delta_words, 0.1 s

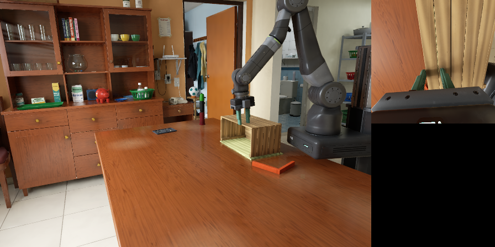R 282 283 1186, 10 99 2, 94 -10 33, 36. Base. Camera 1210, -1 23 97, 100 3 0

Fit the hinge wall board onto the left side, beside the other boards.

R right 2 down 1 tipaway 0 open 10 B500500500
